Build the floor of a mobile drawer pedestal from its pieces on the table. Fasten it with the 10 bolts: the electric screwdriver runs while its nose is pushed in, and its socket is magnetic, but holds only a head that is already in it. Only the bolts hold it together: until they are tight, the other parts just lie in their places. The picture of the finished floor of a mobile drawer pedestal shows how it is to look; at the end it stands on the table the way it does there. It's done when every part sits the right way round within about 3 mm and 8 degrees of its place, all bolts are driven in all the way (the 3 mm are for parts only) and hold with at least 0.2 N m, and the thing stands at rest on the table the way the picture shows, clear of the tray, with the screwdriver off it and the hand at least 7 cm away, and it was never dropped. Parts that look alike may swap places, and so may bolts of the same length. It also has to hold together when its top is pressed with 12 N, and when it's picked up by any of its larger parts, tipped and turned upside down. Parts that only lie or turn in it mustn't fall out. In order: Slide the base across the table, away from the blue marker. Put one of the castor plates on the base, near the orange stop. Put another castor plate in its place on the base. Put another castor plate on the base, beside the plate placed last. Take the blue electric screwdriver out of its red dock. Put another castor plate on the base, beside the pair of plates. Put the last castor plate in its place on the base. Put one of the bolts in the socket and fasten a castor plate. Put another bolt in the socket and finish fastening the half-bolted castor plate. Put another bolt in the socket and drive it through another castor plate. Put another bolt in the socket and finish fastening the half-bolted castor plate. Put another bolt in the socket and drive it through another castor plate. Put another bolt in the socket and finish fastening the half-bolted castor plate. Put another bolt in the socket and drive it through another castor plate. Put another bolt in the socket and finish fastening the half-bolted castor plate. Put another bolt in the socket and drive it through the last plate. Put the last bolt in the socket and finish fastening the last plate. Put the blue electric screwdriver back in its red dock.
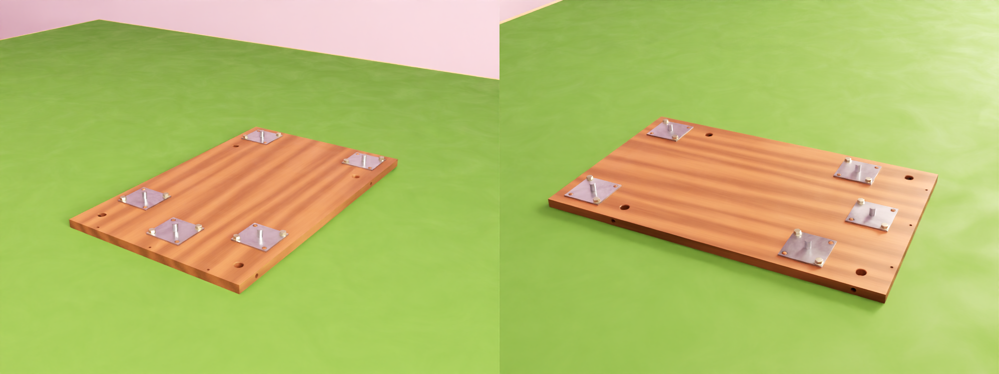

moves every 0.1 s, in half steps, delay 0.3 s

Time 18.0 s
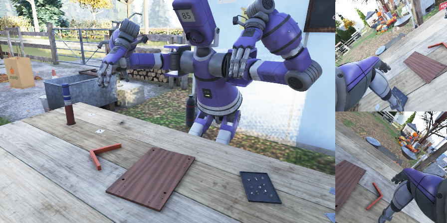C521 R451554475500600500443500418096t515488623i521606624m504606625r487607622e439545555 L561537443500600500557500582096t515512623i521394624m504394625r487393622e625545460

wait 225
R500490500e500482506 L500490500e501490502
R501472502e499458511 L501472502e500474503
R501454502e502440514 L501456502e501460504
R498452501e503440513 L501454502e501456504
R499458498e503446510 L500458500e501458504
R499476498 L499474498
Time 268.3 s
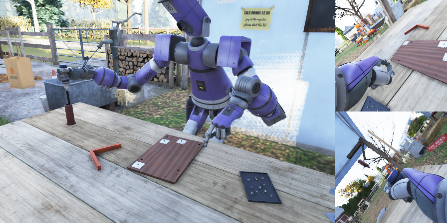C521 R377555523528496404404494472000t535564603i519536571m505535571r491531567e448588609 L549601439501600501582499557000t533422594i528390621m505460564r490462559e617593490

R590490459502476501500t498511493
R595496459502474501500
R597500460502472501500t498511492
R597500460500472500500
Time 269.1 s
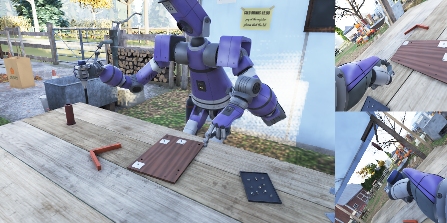C521 R412550509557497418418495443000t535564602i519536571m505535571r491531566e449589611 L549601439501600501582499557000t533422594i528390621m505460564r490462559e617593490

R595498459500472500500i502508485
R597500460500472500500
R597500460501472503500
R596500461501474503500
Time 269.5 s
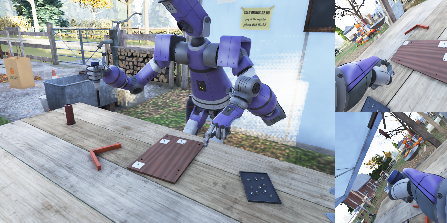C521 R433550501572498430430495428000t535565602i519536571m505535571r491531566e449590608 L549601439501600501582499557000t533422594i528390621m505460564r490462559e617593490

R597498460502474501500
R589498462502476501500
R580498467499478502500r500511483
R560500476499482502500
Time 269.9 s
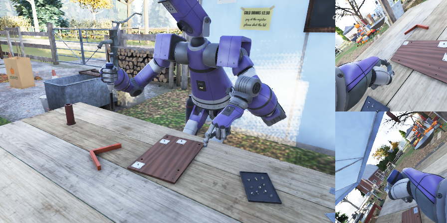C521 R454550493584498446446495416000t535565602i520536571m505535571r491531566e449592601 L549601439501600501582499557000t533422594i528390621m505460564r490462559e617593490

R543500483502488501500
R525500490502494501500t498511492i502508484
R513498495
R505498498501498503500
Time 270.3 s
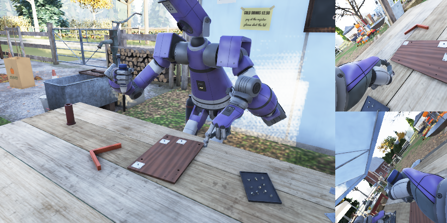C521 R468550487591497458458494409000t535565602i520536571m505535571r491531566e449594591 L549601439501600501582499557000t533422594i528390621m505460564r490462559e617593490

hold
hold
Rt497511493
hold
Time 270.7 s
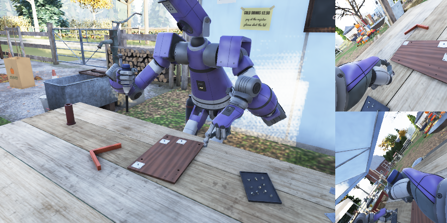C521 R472550486592498461461495408000t535565602i520535571m505535571r491531566e449594589 L549601439501600501582499557000t533422594i528390621m505460564r490462559e617593490

hold
E507500
Rt497511493 E528500
R500500500 E555500
E574500
E572500
E549500
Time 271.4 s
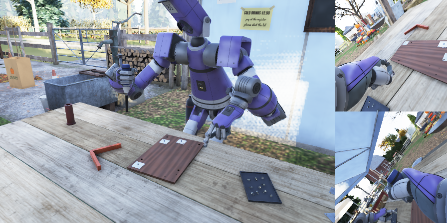C521 R472550486592498461461495408000t535565602i520535571m505535571r491531566e449594589 L549601439501600501582499557000t533422594i528390621m505460564r490462559e617593490

Rt497511493m501507484
hold
hold
hold
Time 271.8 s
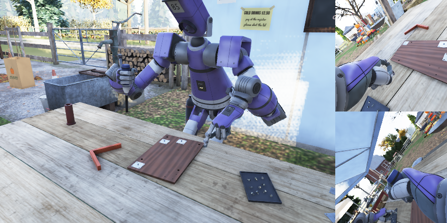C521 R472550486592498461461495408000t535564603i520535571m505535571r491531566e449594589 L549601439501600501582499557000t533422594i528390621m505460564r490462559e617593490

hold
hold
Rt498510493
Rr500511484
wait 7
Rt498510494
hold
hold
Rt498510493
hold
hold
hold
Rt499510494
hold
hold
hold
hold
Ri501509485m500507485
